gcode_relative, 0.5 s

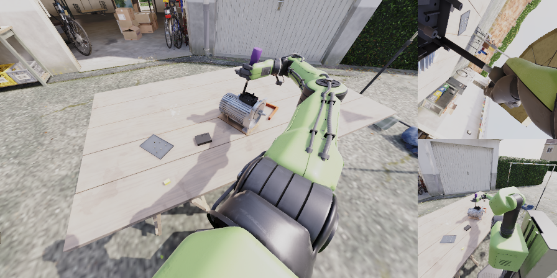R 441 -651 280, 100 -2 -8, 2 100 -4, 0, tips 19 61 119, 15 66 125, 6 41 74, -9 35 64. Base. Head -48 50. Camera 102 -58 567, 43 -48 -77, -74 -67 0

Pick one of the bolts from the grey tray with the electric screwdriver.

G91 G1 X3.4 Y8.2 Z0.3 A-3.9 B-1.1 C2.0 S0.0
